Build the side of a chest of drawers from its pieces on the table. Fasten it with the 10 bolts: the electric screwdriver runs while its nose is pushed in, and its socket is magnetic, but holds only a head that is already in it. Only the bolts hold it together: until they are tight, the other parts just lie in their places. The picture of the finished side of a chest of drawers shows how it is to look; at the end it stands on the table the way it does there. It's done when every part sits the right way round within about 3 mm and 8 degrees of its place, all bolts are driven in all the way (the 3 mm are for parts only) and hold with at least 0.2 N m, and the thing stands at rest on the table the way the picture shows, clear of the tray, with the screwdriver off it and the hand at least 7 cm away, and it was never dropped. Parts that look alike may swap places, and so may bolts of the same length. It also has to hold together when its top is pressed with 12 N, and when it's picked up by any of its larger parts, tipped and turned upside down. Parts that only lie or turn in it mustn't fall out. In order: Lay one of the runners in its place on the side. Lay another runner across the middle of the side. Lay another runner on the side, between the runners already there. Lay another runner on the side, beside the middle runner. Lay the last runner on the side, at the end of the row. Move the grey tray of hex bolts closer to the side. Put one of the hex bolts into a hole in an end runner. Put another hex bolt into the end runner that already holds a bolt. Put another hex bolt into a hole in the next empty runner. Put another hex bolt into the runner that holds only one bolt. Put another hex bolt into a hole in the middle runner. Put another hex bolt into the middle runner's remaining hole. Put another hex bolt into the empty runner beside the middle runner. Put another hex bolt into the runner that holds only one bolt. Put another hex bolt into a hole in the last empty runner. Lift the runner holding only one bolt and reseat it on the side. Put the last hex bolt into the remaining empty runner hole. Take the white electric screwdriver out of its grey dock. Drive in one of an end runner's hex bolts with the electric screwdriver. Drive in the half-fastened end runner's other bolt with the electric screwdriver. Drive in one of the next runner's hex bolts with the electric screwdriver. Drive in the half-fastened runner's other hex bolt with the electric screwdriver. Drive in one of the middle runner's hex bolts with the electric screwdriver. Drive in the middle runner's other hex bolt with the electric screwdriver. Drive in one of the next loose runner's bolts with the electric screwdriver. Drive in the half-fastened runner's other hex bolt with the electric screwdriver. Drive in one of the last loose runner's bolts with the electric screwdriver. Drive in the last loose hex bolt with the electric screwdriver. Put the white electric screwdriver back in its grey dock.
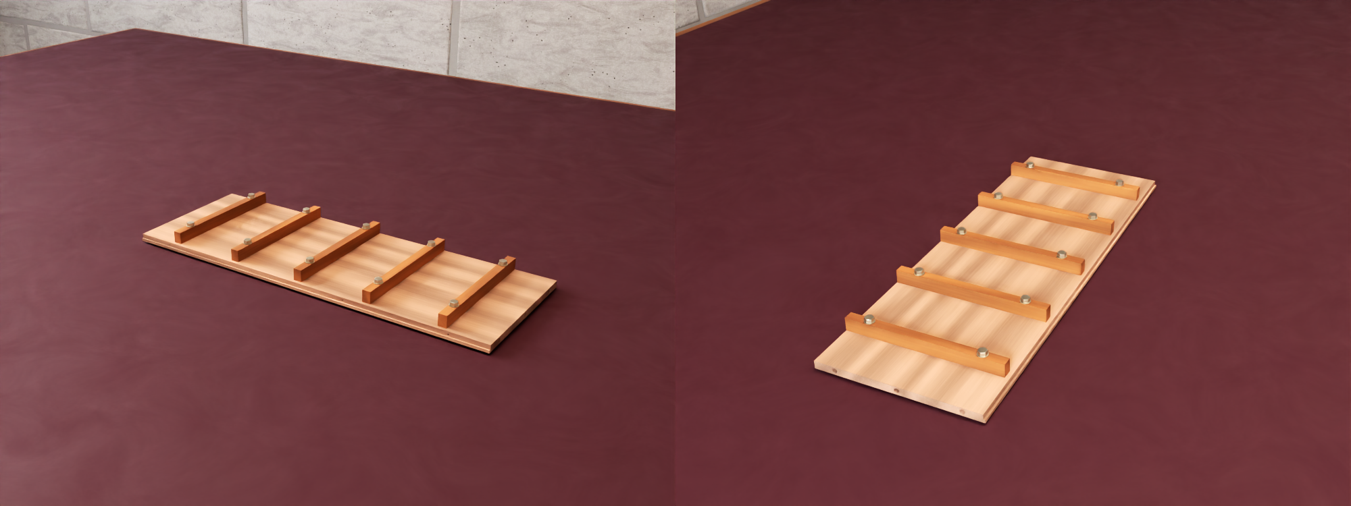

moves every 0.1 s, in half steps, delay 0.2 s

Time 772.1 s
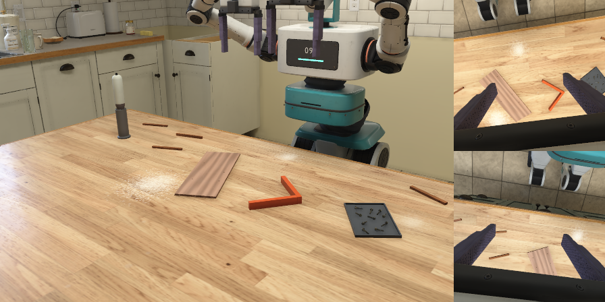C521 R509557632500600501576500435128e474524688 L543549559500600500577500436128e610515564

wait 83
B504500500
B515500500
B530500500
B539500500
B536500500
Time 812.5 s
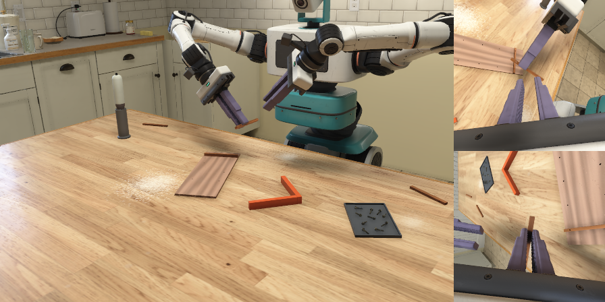C521 R510601570554570454445571544009e458535673 L525585565446571545504448585021e637536537

L504502504531458473500
R500500500500500500500 L504500504527464475500
L504500504523470481500
L502500502516478486500
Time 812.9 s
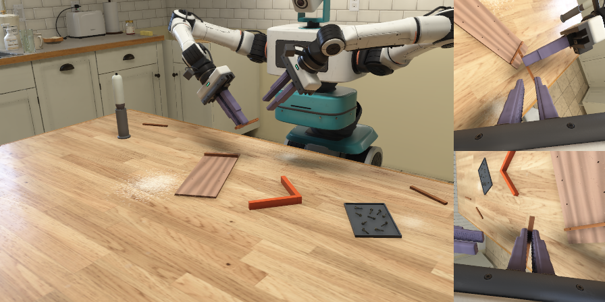C521 R510601570553571454446571546009e458534672 L526585566446571545464432564021e638531539

L502500502510486492500
L500500500504494496500
L500500500
hold
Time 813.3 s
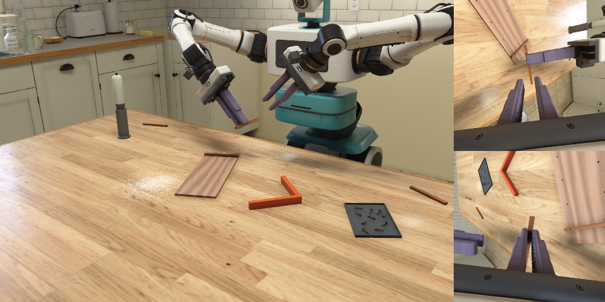C521 R510601570553571454446571546009e458534672 L527585567446571545447429547021e639530540

hold
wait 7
L496506504
L490516512
L477530521
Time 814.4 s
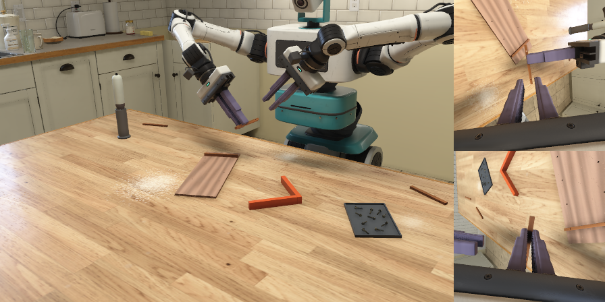C521 R510601570553571454446571546009e458534672 L527585567446571545446429546021e638530540

L465546531502500500500e456496495
L459552535
L461548533500500500500
L471538525
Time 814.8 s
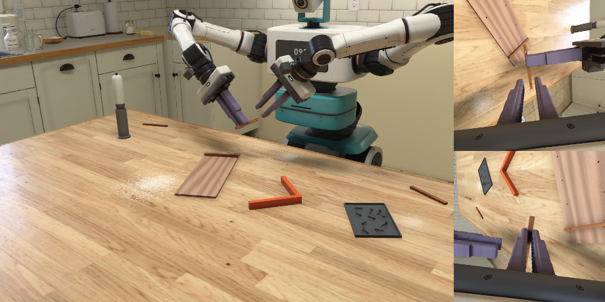C521 R510601570553571454446571546009e458534672 L521593572446571546446429546021e632529539

L480528517
L488516510
L494510506
hold
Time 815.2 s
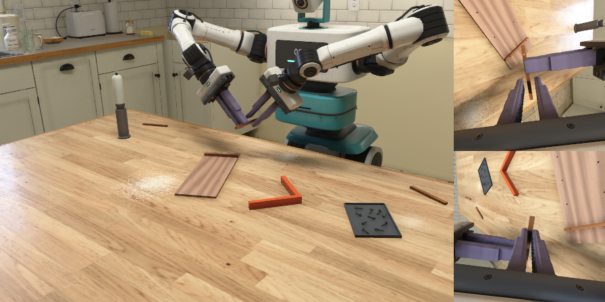C521 R510601570553571454446571546009e458534672 L515601578446571546446429546021e623530538

L498502500
L500500500500500500479
L500500500
hold
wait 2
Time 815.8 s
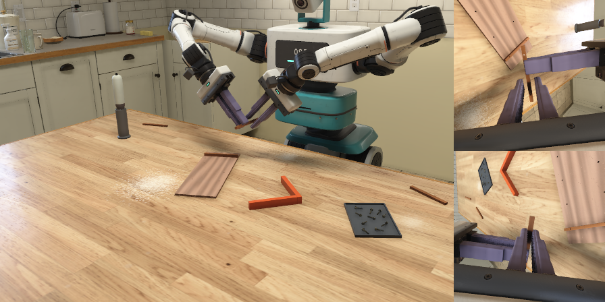C521 R510601570553571454446571546009e458534672 L514601578446571546446429546021e622530538

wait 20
R500500500500500500515
hold
hold
hold
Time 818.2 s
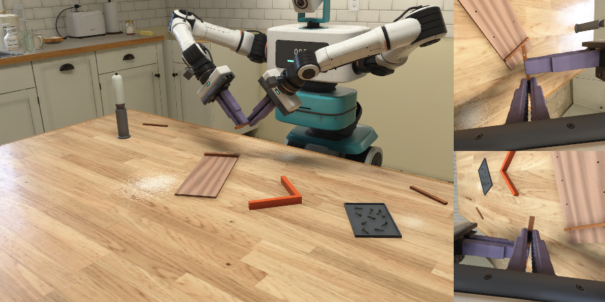C521 R510601570553571454446571546009e458534673 L514601578446571546446429546006e622530538

hold
hold
R500498502
R498496504
R494490506
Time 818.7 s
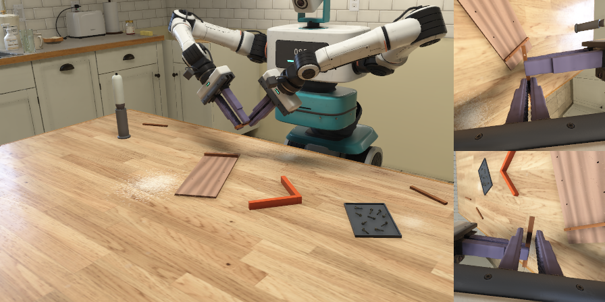C521 R510601570553571454446571546024e458534673 L514601578446571546446429546006e622530538

R490484510
R484482516 L498502498498502500500
R475480525504502500500 L494504494494504500500
R465482535508506500500 L488508488486510500500
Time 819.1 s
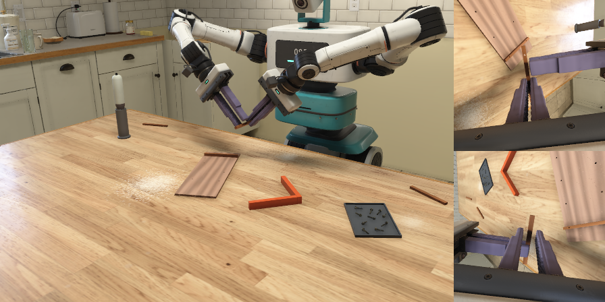C521 R508599572553571454446571546024e458534675 L514601578446571546446429546006e622530538

R457488547512510500500 L481512477476518497500
R450496557516512500500e503486548 L471518467468526495500
R442506566522516501500 L463524459462534493500
R438512574526520501500e501502554 L459528451456540491500
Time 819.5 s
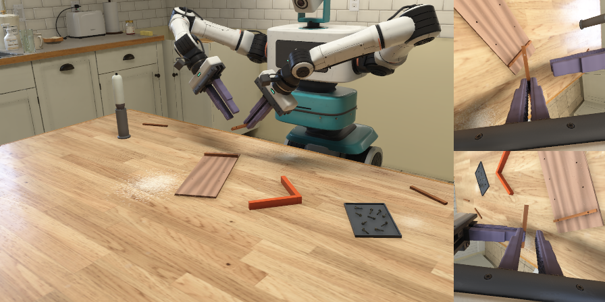C521 R501595579551573455448568552024e457532683 L511603575450576542450435557006e616529538

R436516578526522503500e498518558 L457530447456544489500
R434518580526524505500e498526556 L457530447456548489500
R434520580526524505500e499530554 L457530447458550485500
R434520580526526505500 L455530447462550483500
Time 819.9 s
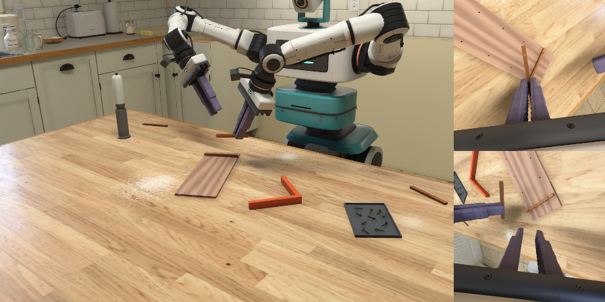C521 R487597595544581461457557570024e458533696 L503609564468590529468461586006e597528543

R434520580526526505500e503530546 L457532451467548481500
R434518580526526507500 L463536455473544481500
R432520582524528507500 L469536465478536485500
R434518582522528509500 L479534475484526490500
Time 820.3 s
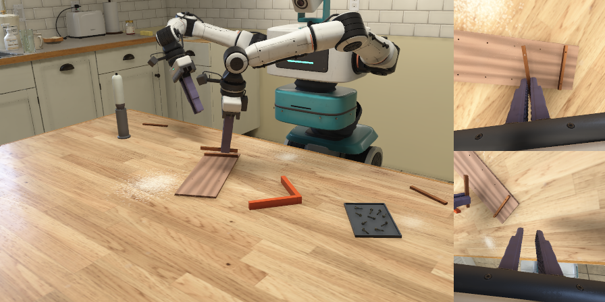C521 R472601613534589469471541586024e458540708 L494616553489599511502489599006e575535553

R436518582522526509500e509530538 L488530484490514494500
R436520580522528509500 L494526490496506496500
R434520580522530511500 L498518496
R432518580520528511500 L498510500
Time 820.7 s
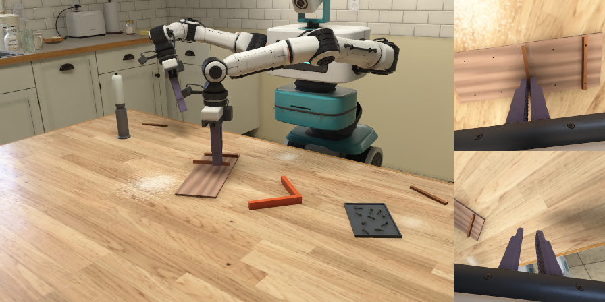C521 R458605631524595478488525596024e460546718 L489623547500600501522499598006e562545561

R432518582520528511500
R432518580520530513500 L500502500
R434518578518530512500
R440516572514526512500
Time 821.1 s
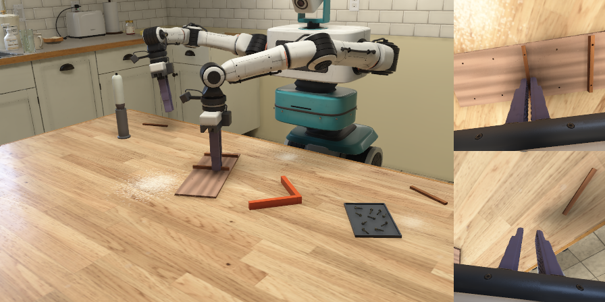C521 R443610649513598488509510599024e463552726 L489626546500600500522500597006e561547562

R450514561512522512500
R463510547510516510500
R475506531506512506500
R486504518504508504500
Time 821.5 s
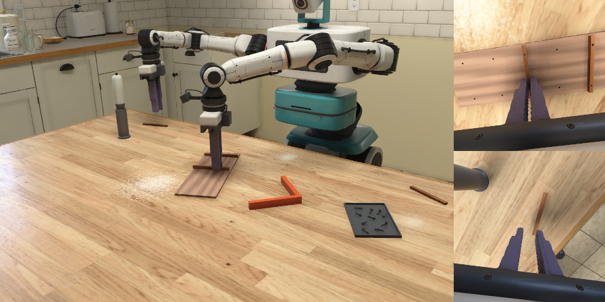C521 R430613664503600497529502596024e465557731 L489626546500600500522500597006e561547562

R494502508
hold
R500500500
hold
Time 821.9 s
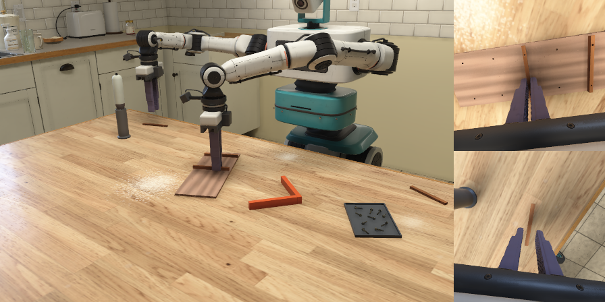C521 R426614669499600500535500594024e466558732 L489626546500600500522500597006e561547562

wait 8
L500502500
L500504500
L500508500
L500508500
hold
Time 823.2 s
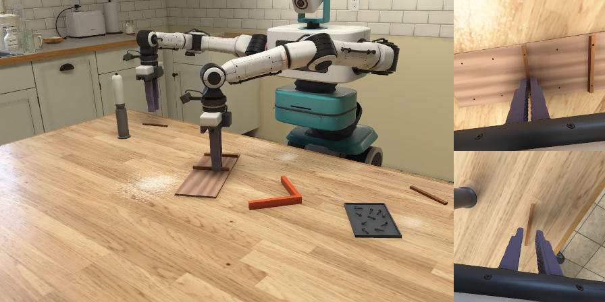C521 R426614669499600500535500594024e466558732 L489627546500600500522500597006e561547562

L500502500
hold
L500502500
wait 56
R500504500 L500502500500502500514
R500510500 L500502500500502500511
R500518500 L500500500
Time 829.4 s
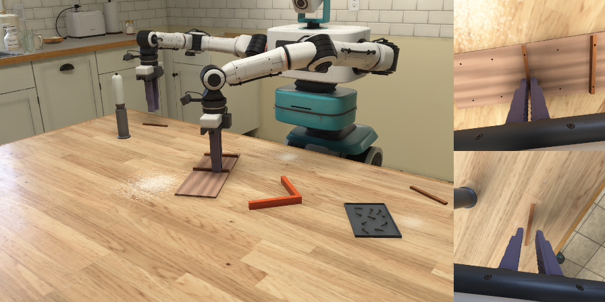C521 R426614669499600500535500594024e466558732 L489628546500600500522500597006e561548562

R500524500 L500496498
R500530500 L500488500
R500534500 L502478500
R500534500 L508470502502502504500
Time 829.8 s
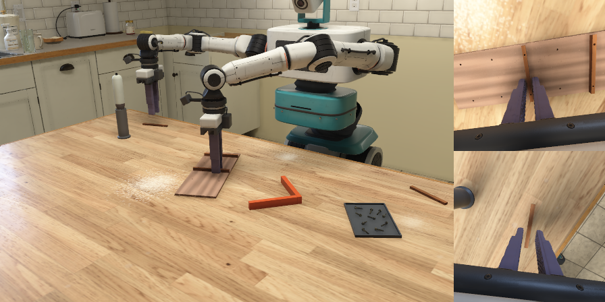C521 R426618669499600500535500594024e466559732 L489627546500600500523500597017e561547562

R500528500 L516460508508506508500
R500520500 L526450513512510514540
R500514500 L537444519515514520540e586440444
R500506500 L549440523519518525540
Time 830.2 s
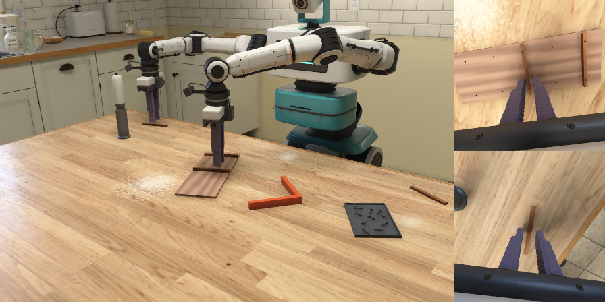C521 R426625669500600500535500594024e467560733 L491621547497600502525498597017e566542558

L559436528521522531540
L563434530523524535540
L565434532523524537540
R500500500 L565436532521524539540
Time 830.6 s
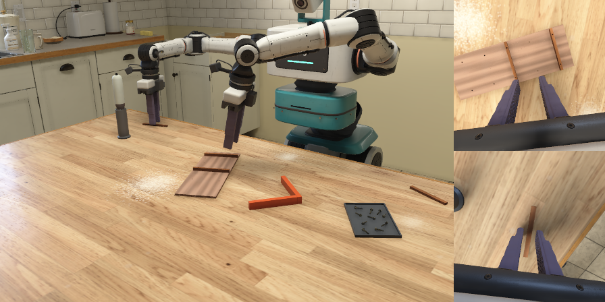C521 R426627669500600500535500594024e467560733 L500608552479596516539493592048e589530545

L565438528519522539539
L559446524515518534500
L547456521513514528500
L534466517509512520500
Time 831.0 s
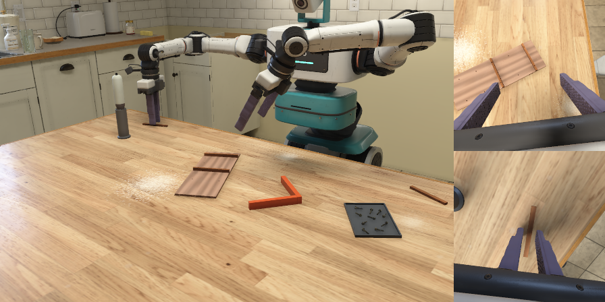C521 R426627669499600500535500594024e467560733 L515593559456583535557495582126e620534536

L524478509506508514500e538512501
L514488506504504508500
hold
hold
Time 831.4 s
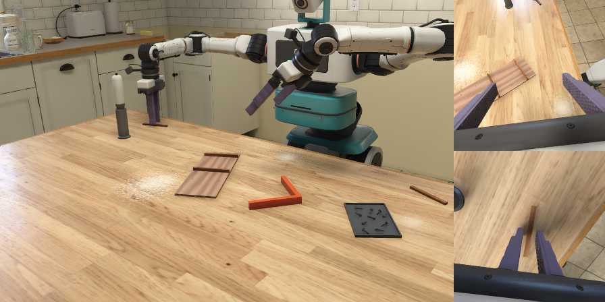C521 R426627669499600500535500594024e467560733 L523585563446572544564501577126e635540535

hold
hold
hold
hold
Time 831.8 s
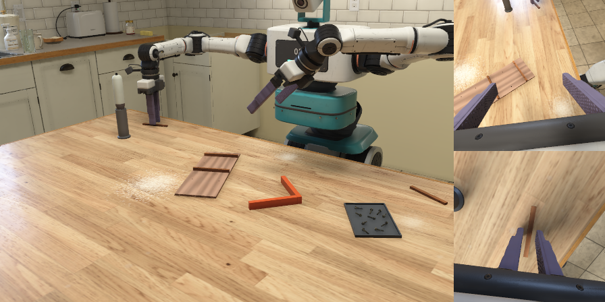C521 R426627669499600500535500594024e467560733 L523585563446571545564501577126e636540536

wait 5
R500504500
R500510500500502500500
R500510500
R500508502
R500506502
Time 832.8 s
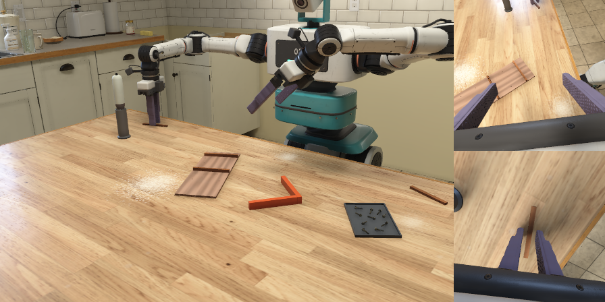C521 R426628669499600500535500594024e467560733 L523585563446571545564501577126e636540536

R500504500
hold
hold
R500500500500500500483
hold
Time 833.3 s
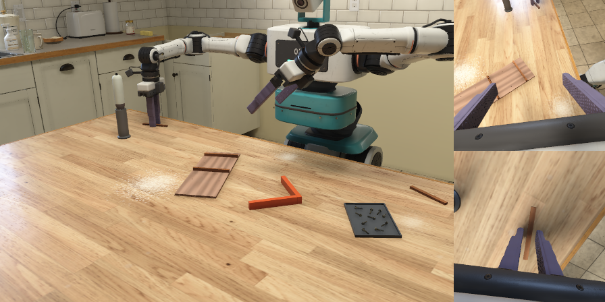C521 R426629669499600500535500594024e467560733 L523585563446571545564501577126e636540536

R500502500
hold
hold
R500500500
hold
R500500500500500500497
R500500500500500500504
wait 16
R500498500
R500492500
R500484498
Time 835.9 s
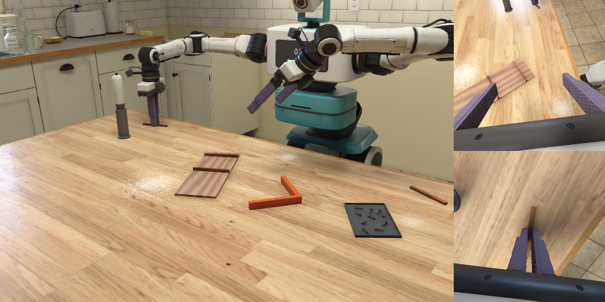C521 R426629669499600500535500594008e467560733 L523585563446571545564501577126e636540536

R502478496
R510472490498496498500
R521468479498492496500
R533468465496486494500
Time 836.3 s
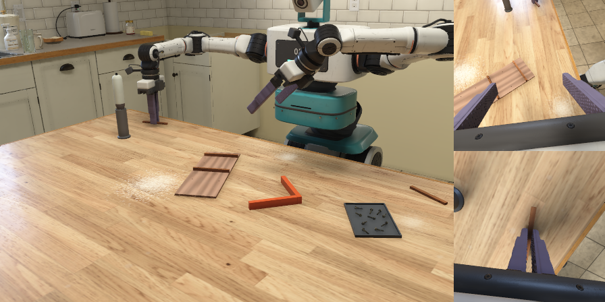C521 R426626669499600500535500594008e467560733 L523585563446571545564501577126e636540536

R543472449492482492500
R556476438490478490500
R564480428488474490500
R568484422486472490500
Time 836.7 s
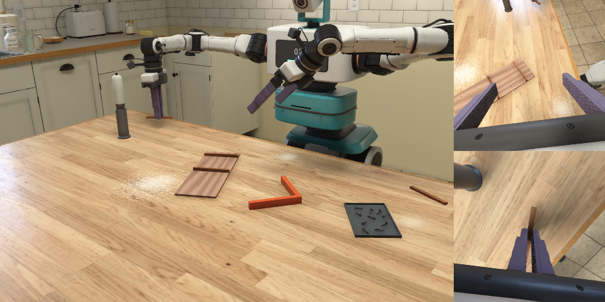C521 R433619661504600497526502597008e465557730 L523585563446571545564501577126e636540536

R570484420484472490500
R570484422484472490500
R570484422484472492500e485474464
R570484422484472492500
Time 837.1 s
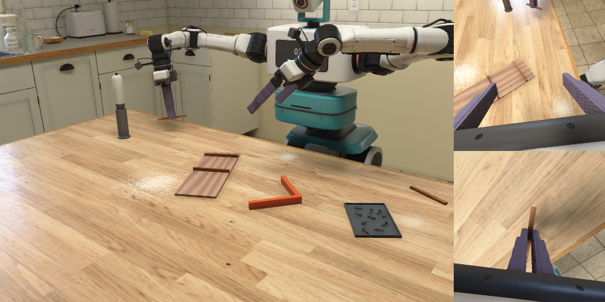C521 R448615645512599489506510599008e461553724 L523585563446571545564501577126e636540536

R570484422482472492500
R570484422480472491500
R570484420480472493500e489480454
R570484420480474495500
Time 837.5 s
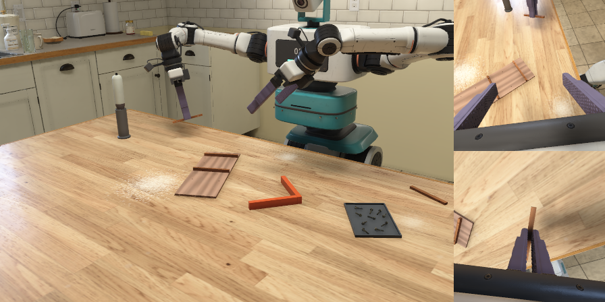C521 R464612627522596482485522596008e458548714 L523585563446571545564501577126e636540536

R568484420480474495500
R568484422478474493500
R568484422478474495500
R568482422478476495500e496488442
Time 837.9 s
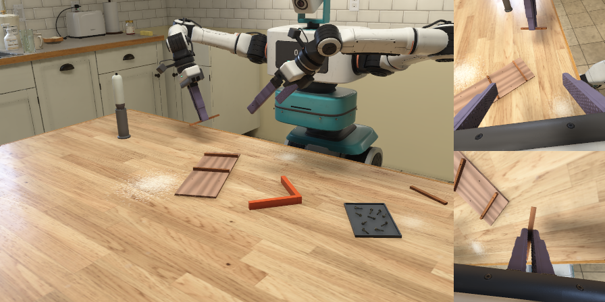C521 R480608610530592474466536587008e455544702 L523585563446571545564501577126e636540536

R568482420476476495500
R566484420476476497500
R566486422476478497500
R558486430478480499500
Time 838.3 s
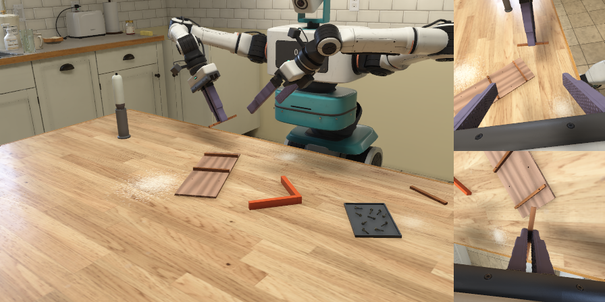C521 R496605593539586467452550572008e454542689 L523584563446571545564501577126e636540536

R548488443482484500500
R535492457486488500500
R523494473490492500500
R512496484494496498500
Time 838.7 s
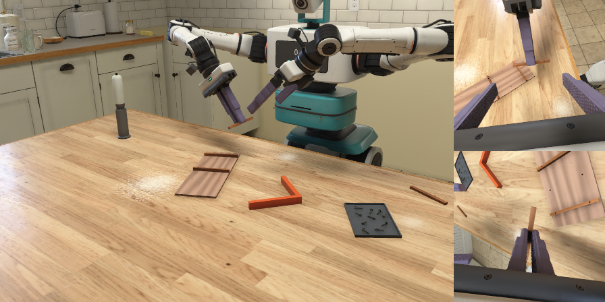C521 R509602578546580461442560555008e455543675 L523585563446571545564501577126e636540536

hold
hold
hold
hold
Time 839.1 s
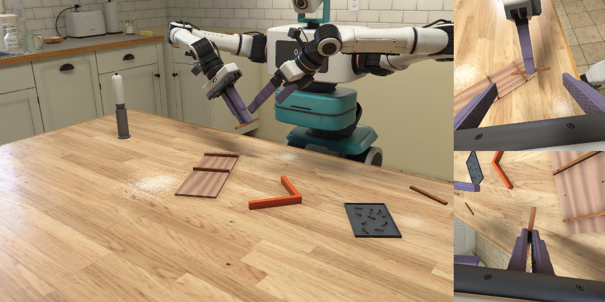C521 R513601574548577459441563550008e455544672 L523585563446571545564501577126e636540536

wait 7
L498504502502500500500
L492514508504500502500
L480528517504500502500
L469544529506500504500
